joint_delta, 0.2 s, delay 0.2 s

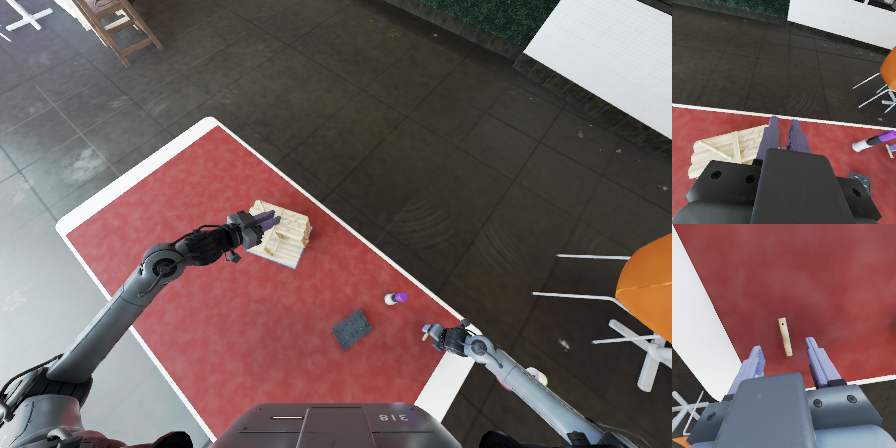R joints -26 48 -32 86 -23 -33 -71, 126 -389 50, 1 0 -100, 68 73 0, 60. L joints -1 53 -19 118 -34 -14 50, 481 189 422, 60 -60 -53, -71 -71 0, 17. Torso joints 701. Base. Head 0 69. Camera 216 0 1049, 36 0 -93, 0 -100 0

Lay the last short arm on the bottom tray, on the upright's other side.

R504495498492503503497494 E501500
